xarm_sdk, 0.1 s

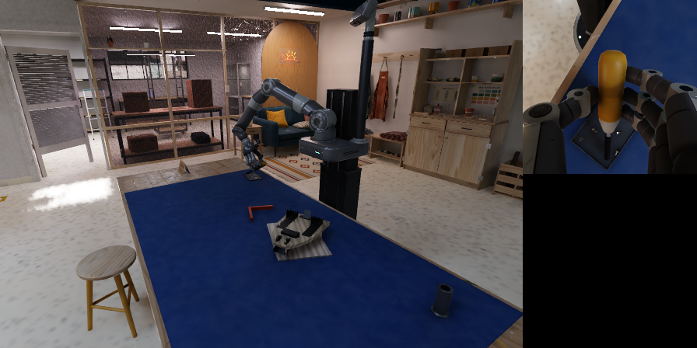R 210 -448 99, -27 49 -83, 90 44 -3, 28, tips 0 -25 175, 30 26 178, 0 26 178, -30 26 178. Base. Camera 1134 1188 690, -47 -82 -33, -86 50 -2
arm.set_servo_cartesian([209.8, -447.6, 98.8, -177.8, -33.7, 115.0])
arm.set_gripper_position(156)
arm.move_thumb(0.0, -25.5, 174.6)
arm.move_index(30.3, 25.8, 177.8)
arm.move_middle(0.0, 25.7, 177.8)
arm.move_ring(-30.3, 25.7, 177.7)
base.move(0.0, 0.0, 0.0)

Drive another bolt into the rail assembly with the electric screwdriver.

arm.set_servo_cartesian([209.9, -447.7, 100.7, -178.1, -33.6, 114.9])
arm.set_gripper_position(73)
arm.move_thumb(0.0, -2.9, 165.4)
arm.move_index(30.3, 13.3, 174.4)
arm.move_middle(0.0, 14.5, 174.6)
arm.move_ring(-30.3, 12.0, 173.5)
